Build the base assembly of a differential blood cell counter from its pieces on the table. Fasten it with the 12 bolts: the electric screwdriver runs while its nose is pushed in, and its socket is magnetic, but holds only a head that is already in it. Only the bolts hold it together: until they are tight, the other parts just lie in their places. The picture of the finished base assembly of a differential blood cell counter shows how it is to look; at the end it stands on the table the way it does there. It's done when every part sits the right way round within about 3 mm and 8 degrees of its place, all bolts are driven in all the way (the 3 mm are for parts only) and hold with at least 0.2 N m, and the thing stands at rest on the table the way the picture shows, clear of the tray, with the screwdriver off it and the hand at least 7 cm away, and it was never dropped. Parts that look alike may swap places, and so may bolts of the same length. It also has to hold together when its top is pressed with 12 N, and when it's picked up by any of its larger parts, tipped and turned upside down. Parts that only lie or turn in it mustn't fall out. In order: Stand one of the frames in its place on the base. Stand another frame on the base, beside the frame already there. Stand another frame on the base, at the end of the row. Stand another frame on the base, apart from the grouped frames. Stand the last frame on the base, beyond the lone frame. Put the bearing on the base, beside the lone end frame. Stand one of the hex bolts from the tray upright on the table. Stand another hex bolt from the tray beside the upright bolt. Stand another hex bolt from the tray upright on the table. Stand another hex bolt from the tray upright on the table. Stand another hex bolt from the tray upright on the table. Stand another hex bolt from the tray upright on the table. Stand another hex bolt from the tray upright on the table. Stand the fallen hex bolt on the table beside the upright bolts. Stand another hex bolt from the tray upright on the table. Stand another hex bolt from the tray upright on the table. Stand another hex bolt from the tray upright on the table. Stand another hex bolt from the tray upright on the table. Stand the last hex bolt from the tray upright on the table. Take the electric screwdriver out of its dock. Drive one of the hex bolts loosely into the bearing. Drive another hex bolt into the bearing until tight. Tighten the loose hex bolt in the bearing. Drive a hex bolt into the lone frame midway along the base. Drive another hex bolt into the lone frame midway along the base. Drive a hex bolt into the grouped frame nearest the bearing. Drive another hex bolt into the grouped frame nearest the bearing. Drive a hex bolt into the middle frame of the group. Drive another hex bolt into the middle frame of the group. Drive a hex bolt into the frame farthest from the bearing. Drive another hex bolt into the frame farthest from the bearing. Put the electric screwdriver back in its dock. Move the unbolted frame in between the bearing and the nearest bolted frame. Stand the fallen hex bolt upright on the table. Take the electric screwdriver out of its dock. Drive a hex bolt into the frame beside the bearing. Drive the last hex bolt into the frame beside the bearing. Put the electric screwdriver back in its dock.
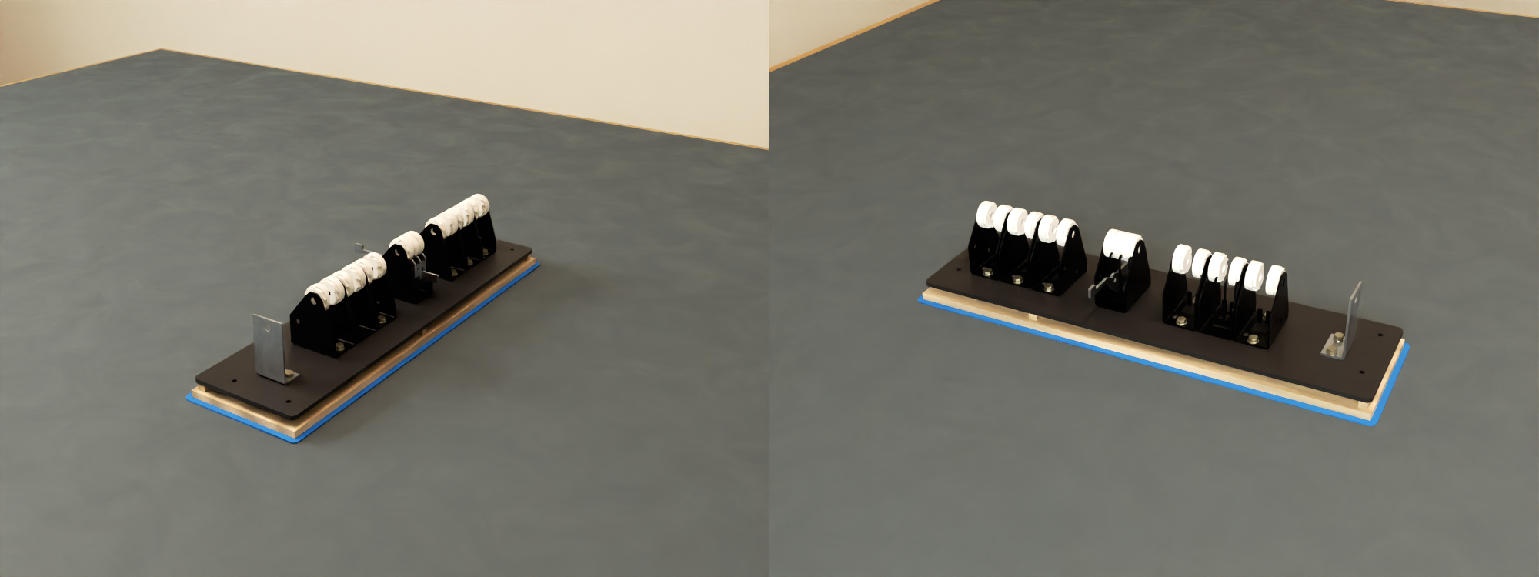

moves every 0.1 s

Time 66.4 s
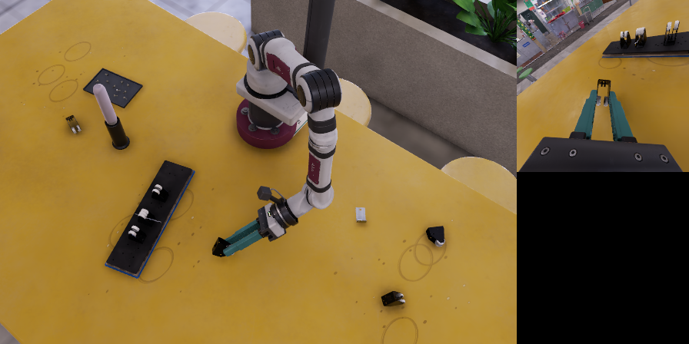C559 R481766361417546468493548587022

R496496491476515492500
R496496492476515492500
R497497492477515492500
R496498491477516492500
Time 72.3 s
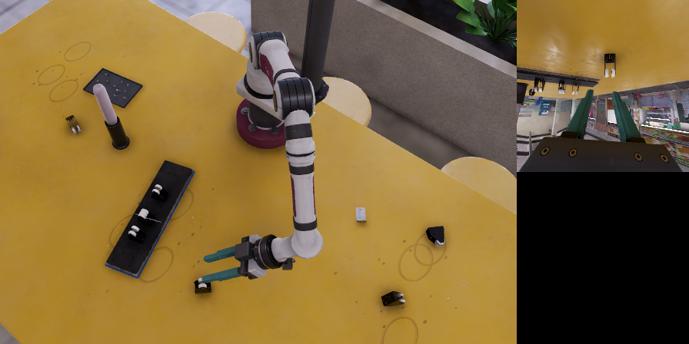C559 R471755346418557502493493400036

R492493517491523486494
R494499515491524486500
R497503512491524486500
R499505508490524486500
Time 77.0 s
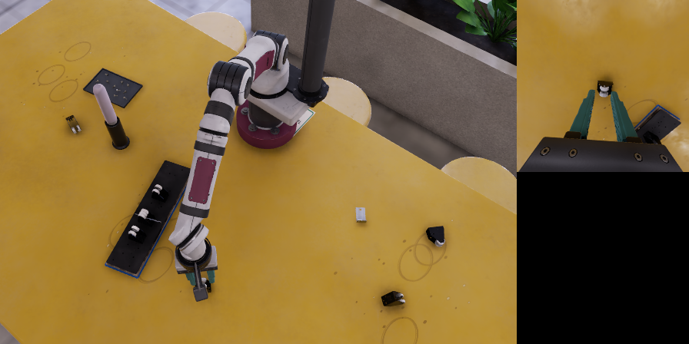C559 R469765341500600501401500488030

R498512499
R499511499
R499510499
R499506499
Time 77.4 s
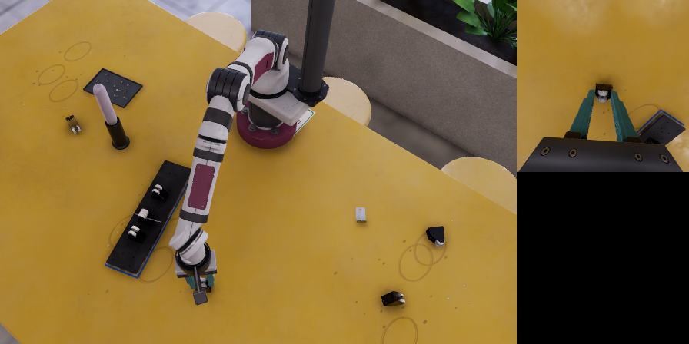C559 R469769341500600501401500488030

hold
hold
R500500500500500500470
hold
hold
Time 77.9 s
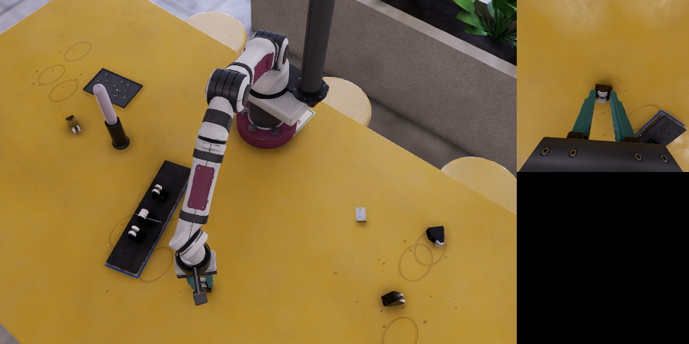C559 R469769341500600501401500488019

hold
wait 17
R500499500
R499492500500499500500
R498485501500497500500
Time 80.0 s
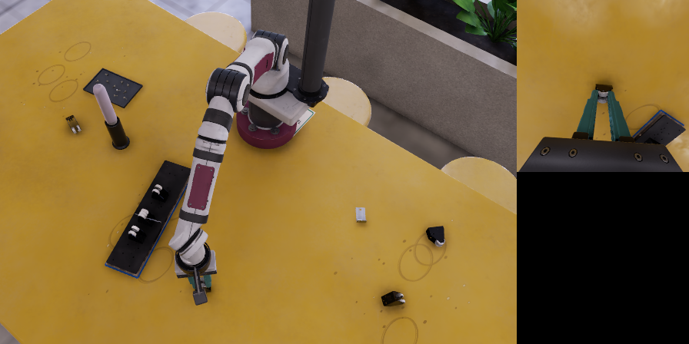C559 R468768341500600501401500488018

R493481502500490500500
R488480504501482501500
R484482506501476501500
R481485507501472500500
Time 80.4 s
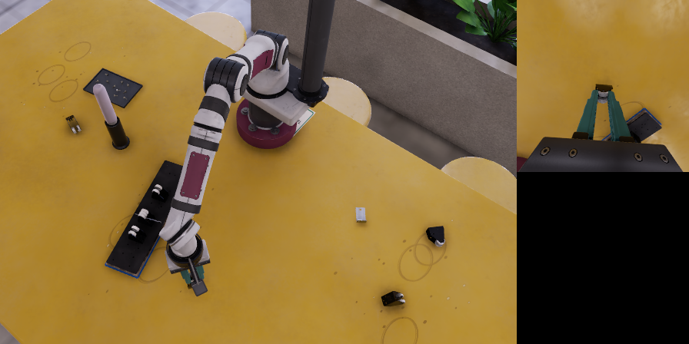C559 R464760342499600501406500466018

R480487508501470500500
R481486507500470500500
R482486507500470500500
R483488508501470500500
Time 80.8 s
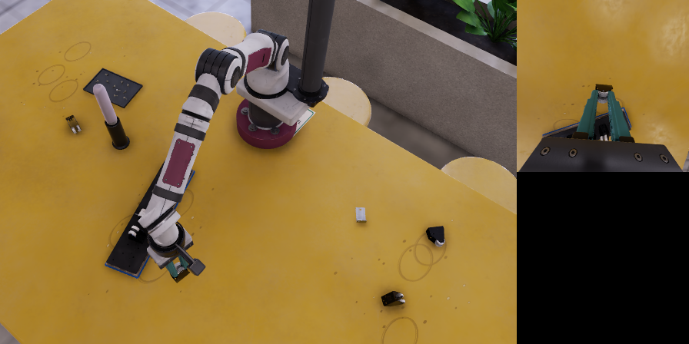C559 R456755345500600500428500430018

R483489508501470501500
R483491508500470500500
R482493508500470500500
R482495509501470500500
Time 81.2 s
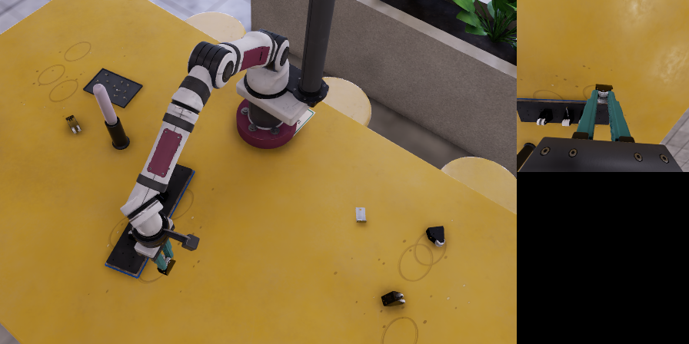C559 R449751348500600500464500407018

R482496510501470501500
R482496510500470500500
R482497511500470500500
R482499511501470500500
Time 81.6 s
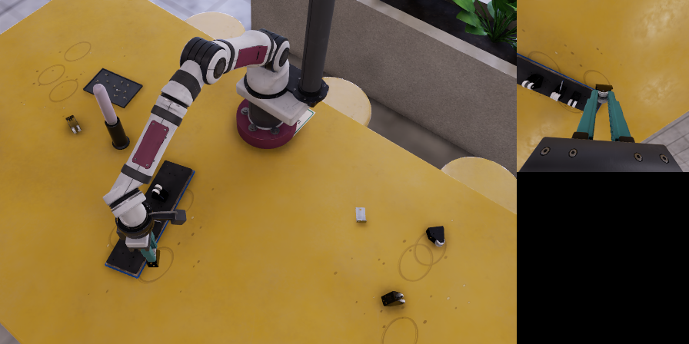C559 R442749352500600500506500400018

R482501511501470500500
R483501511500470500500
R483502511500470501500
R484502511500470501500
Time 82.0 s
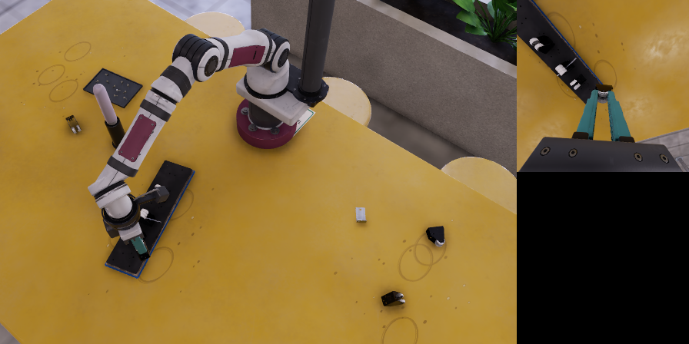C559 R435750357500600500547500412018

R484503512501470500500
R484503512500470500500
R485505513500470500500
R485507513500471500500
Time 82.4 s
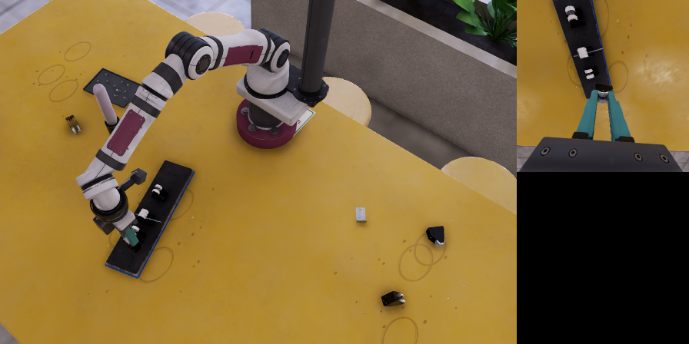C559 R428751362500600500579499439018

R488512510501476500500
R491517507500482500500
R496522504500490501500
R498523501
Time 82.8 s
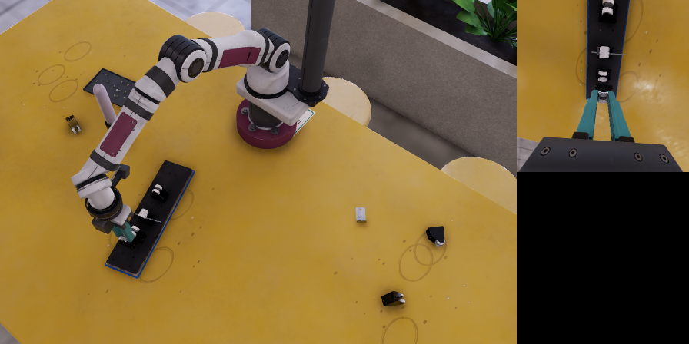C559 R425758365501600500593499463018

R499519500
R499512500500500500500
R500506501
hold
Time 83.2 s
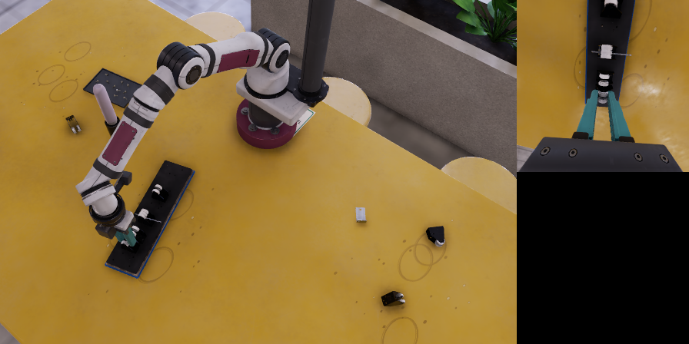C559 R424764365500600500593500463018

hold
hold
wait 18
R501502502
R502505504
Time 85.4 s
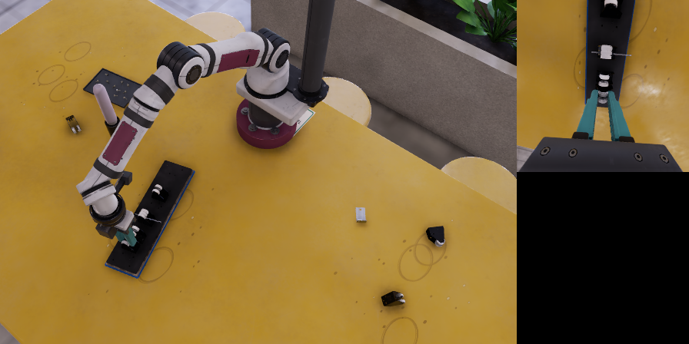C559 R424764365500600500593500463018

R502505504499500501500
R501505502
R500503500500500500500
R499502499
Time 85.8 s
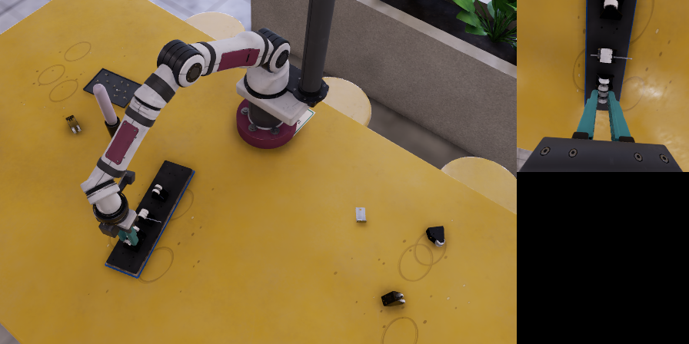C559 R425766366500600500593500463018

hold
R500501499
R501501500
hold
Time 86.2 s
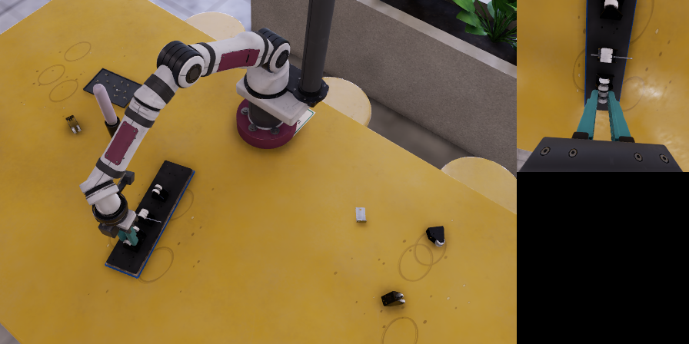C559 R425766366500600500593500463018

R501501501
hold
R500501501
hold
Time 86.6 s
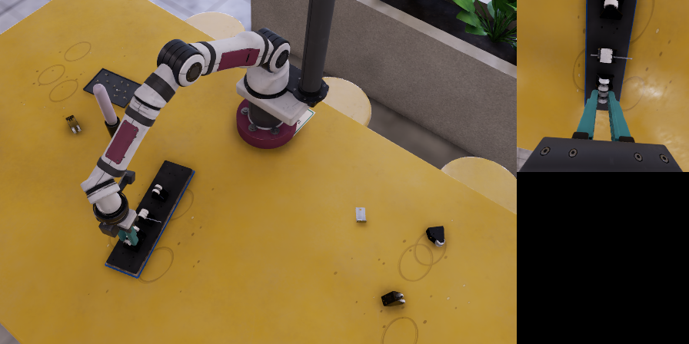C559 R425766366500600499593500463018

R499501501
R499501500
R499501499
R499501498
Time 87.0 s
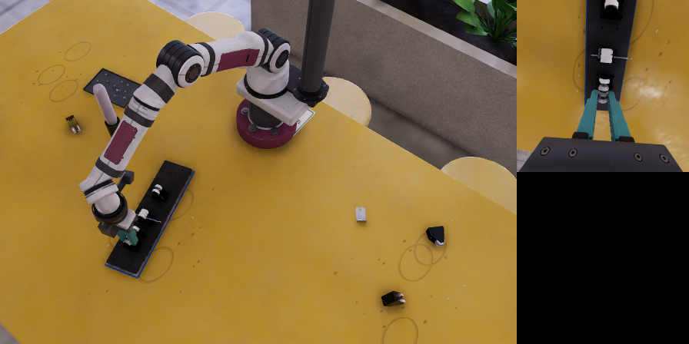C559 R425766366500600500593500463018

R500501498
R501501499
hold
hold
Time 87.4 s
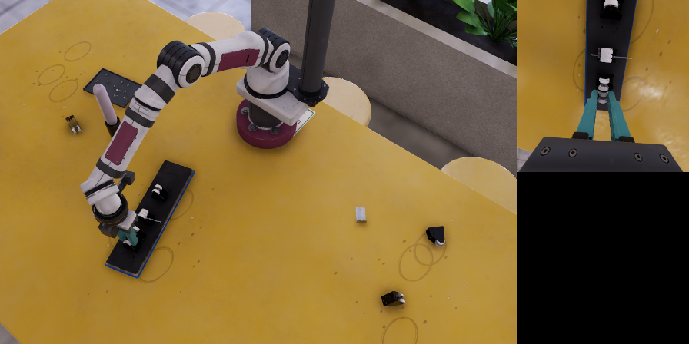C559 R425766366500600500593500463018

R501501500
R501501501
R500501501
hold
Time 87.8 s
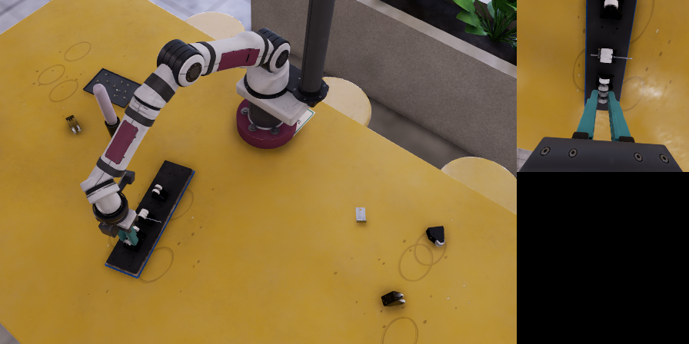C559 R425766366500600499593500463018

hold
R500501499
hold
hold
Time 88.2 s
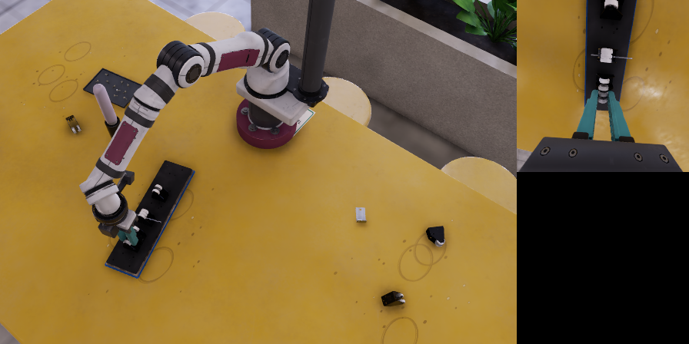C559 R425766366500600500593500463018

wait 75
R500501500500500500514
R500501500500500500509
hold
hold
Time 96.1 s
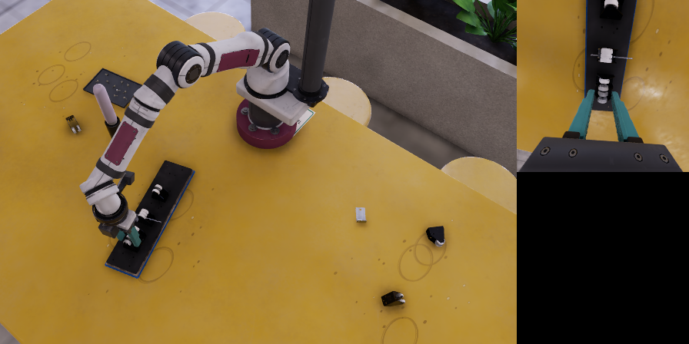C559 R425766366500600500593500463029

hold
hold
R500498499
R500492499
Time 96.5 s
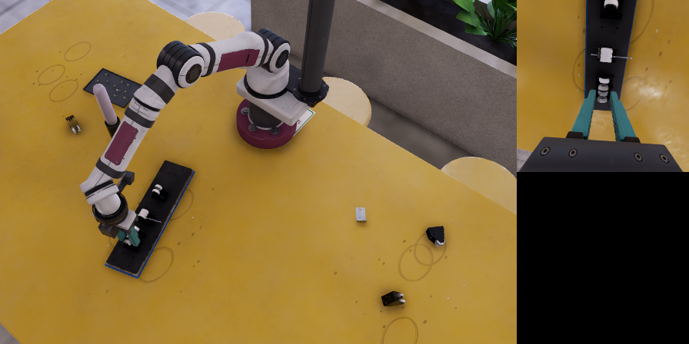C559 R425765366500600500593500463027

R500484500
R497478506502499501500
R492477514504497502509
R485484527508495503500
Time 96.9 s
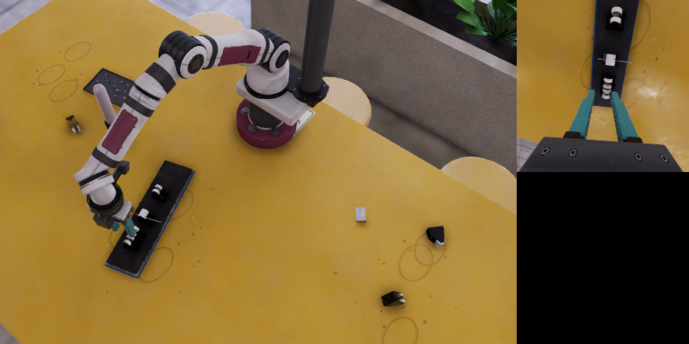C559 R423757370498600503594503466036

R479492539512493504500
R476500545515491504500
R474505547517491504500
R475508548517490504500
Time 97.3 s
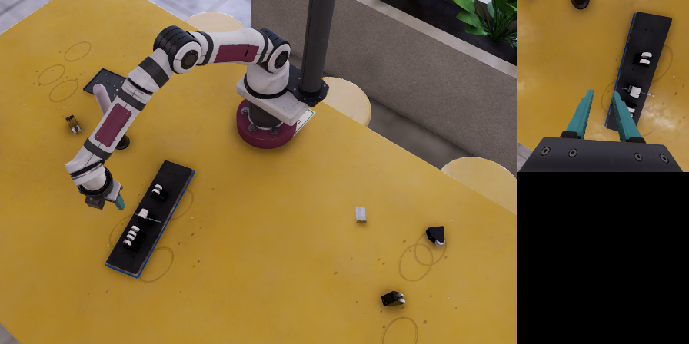C559 R413757388491597522597514479036

R475509550517490504500
R474508549518490504500
R473508549518489504500
R473510548518488503500
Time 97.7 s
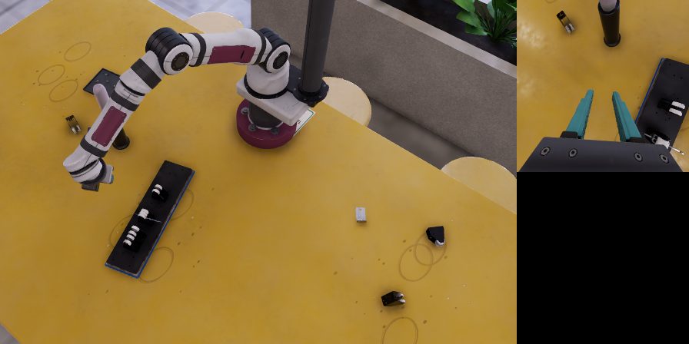C559 R402760408482589542598521497036

R474511547519488502500
R475511546519488501500
R474510546519487501500
R474508547520486501500
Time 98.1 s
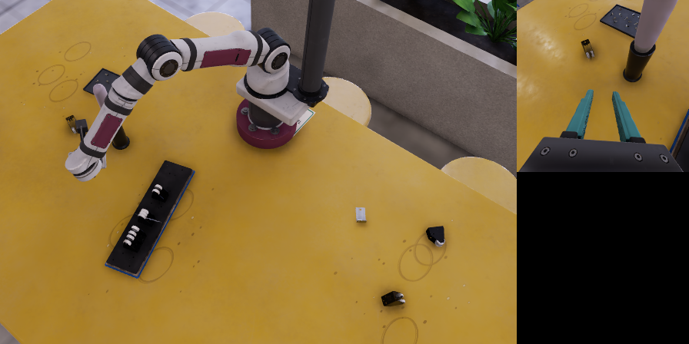C559 R391765427472576559596520519036

R474506546521485500500
R473505544522485499500
R473506541522484498500
R475508537520484498500
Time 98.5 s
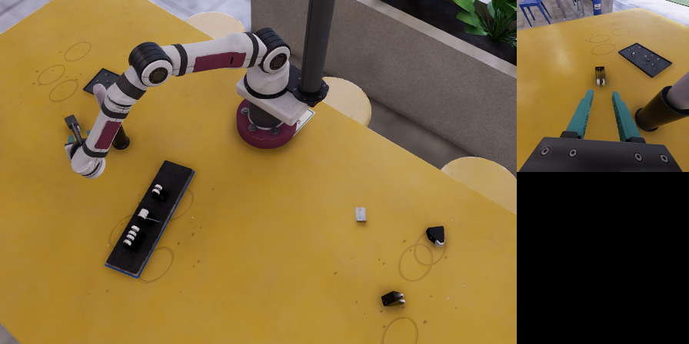C559 R380767445460557572590508543036

R479510533517486498500
R486508523511491499500
R492505513506495500500
hold
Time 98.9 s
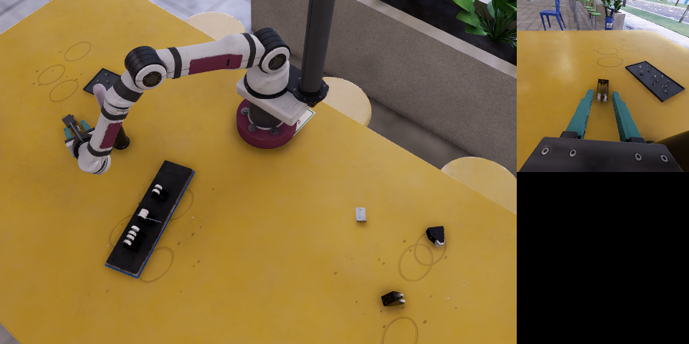C559 R375769453453548574584500553036

hold
hold
hold
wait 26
R499502501
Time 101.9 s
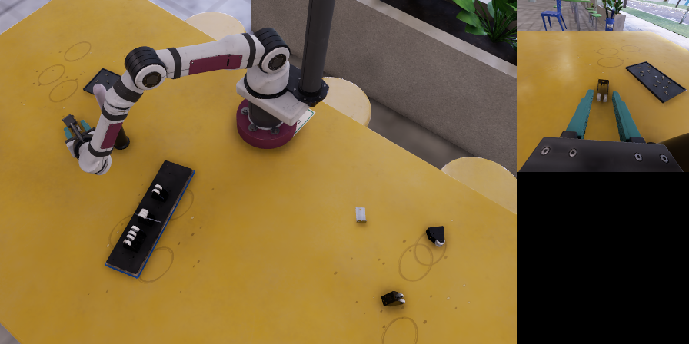C559 R375769453453547574584500554036

R498507503
R497511506
R496510508
R495508509
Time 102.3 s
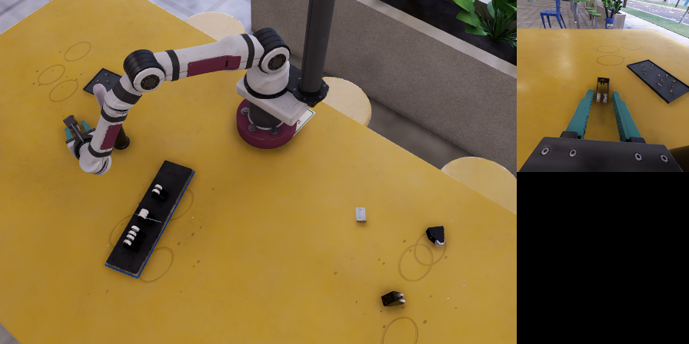C559 R374773455453547574584500554036

R494506509
R495505508
hold
hold
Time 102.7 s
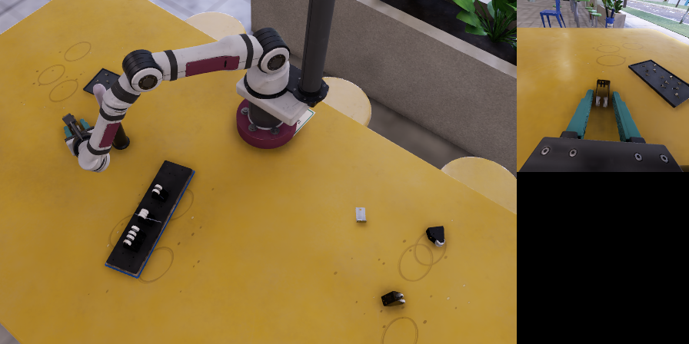C559 R372775458453547574584500554036

hold
R500500500500500500464
hold
hold
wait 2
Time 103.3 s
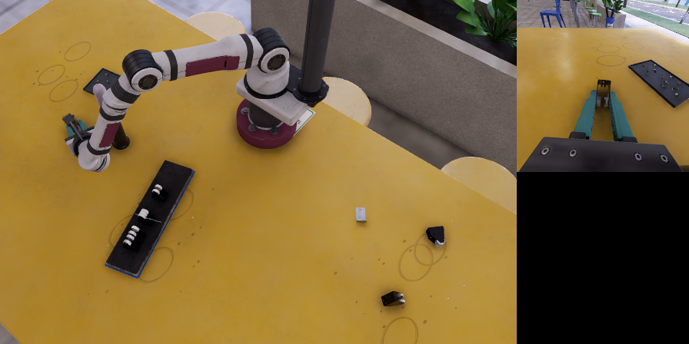C559 R372775458453547574584500554022

hold
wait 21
R500497500
R500490498499500501500
R500482493498501503500
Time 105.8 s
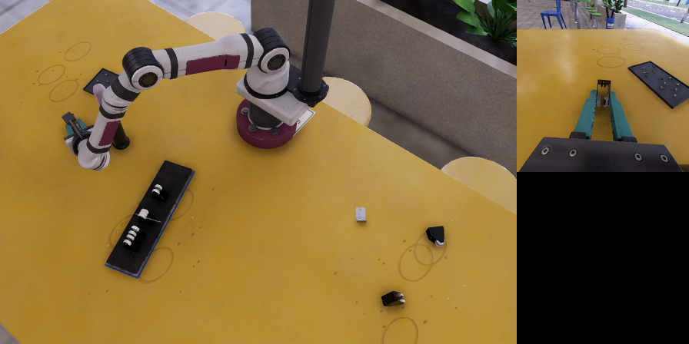C559 R372772457452548574584502554022

R501476482495502507500
R503474471492502511500
R505474462489503515500
R507475457487503517500
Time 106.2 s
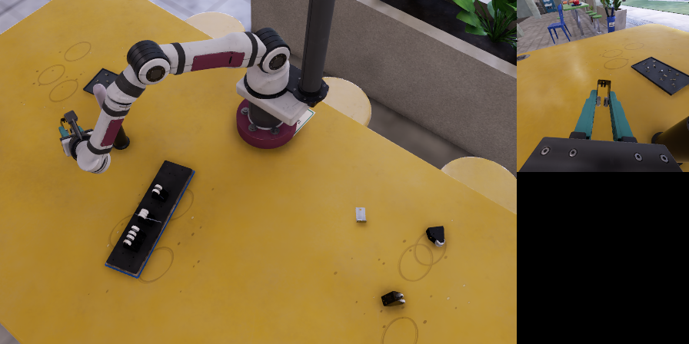C559 R374762445446548569584523550022

R509477454486504517500
R511479452484504517500
R513480452483504517500
R516480452483503517500
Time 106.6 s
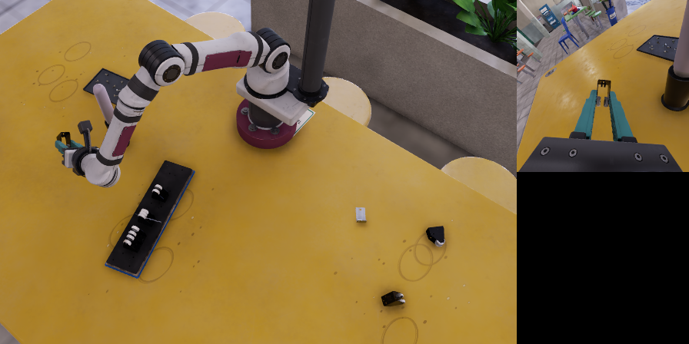C559 R379753425437548561577552537022

R519482452482504516500
R521484452481504516500
R522485453480504515500
R524486453480504515500
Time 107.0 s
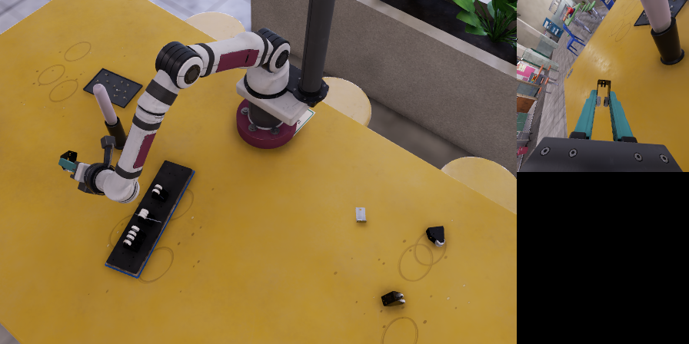C559 R387746406429548551563576516022

R526488454479504514500
R527491455478504513500
R528493455477504512500
R530496455477504512500
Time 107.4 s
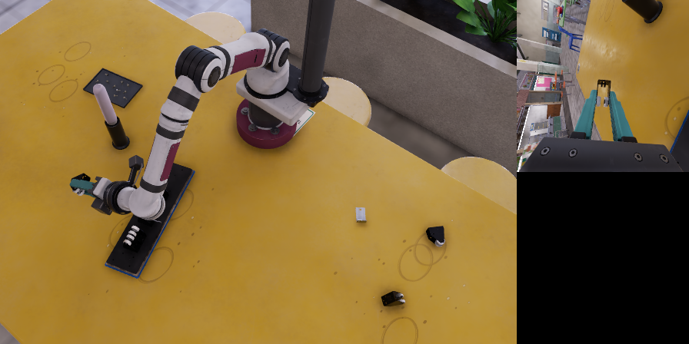C559 R399742388423549541548587488022

R532500457476504511500
R534504459476504511500
R535506461475504509500
R537508462475504508500
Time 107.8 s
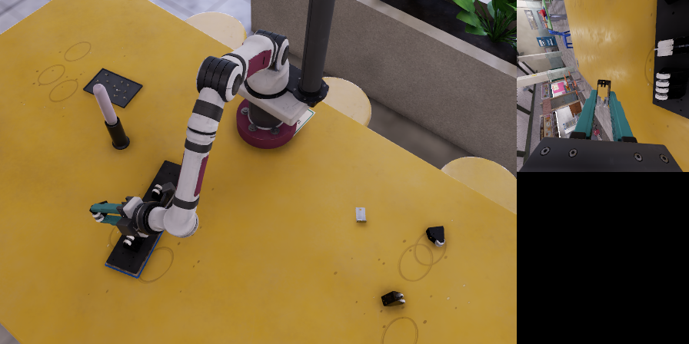C559 R413743371417548529533583456022

R540509464475504507500
R542510466475504506500
R542513468474504505500
R542516470474504504500
